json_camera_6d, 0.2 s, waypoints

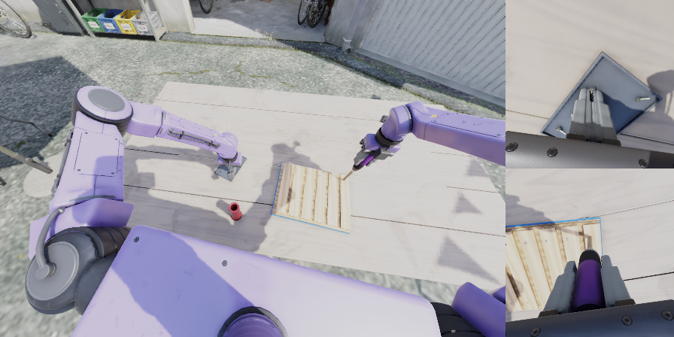R 412 -27 632, -1 51 86, 99 14 -7, 30. L -94 3 797, 0 43 90, -100 -5 2, 4. Base. Camera 1466, 0 -50 -86
{"right": {"position": [0.412, -0.027, 0.632], "rotation": [0.155, -0.851, 0.501, 0.988, 0.136, -0.074], "gripper": 0.030}, "left": {"position": [-0.094, 0.003, 0.797], "rotation": [-0.053, 0.904, -0.425, -0.999, -0.048, 0.023], "gripper": 0.004}, "base": [0.000, 0.000, 0.000]}

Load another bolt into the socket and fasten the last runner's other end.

{"right": {"position": [0.412, -0.028, 0.631], "rotation": [0.155, -0.852, 0.500, 0.988, 0.134, -0.078], "gripper": 0.021}, "left": {"position": [-0.094, 0.004, 0.799], "rotation": [-0.053, 0.888, -0.456, -0.999, -0.047, 0.024], "gripper": 0.007}, "base": [0.000, 0.000, 0.000]}
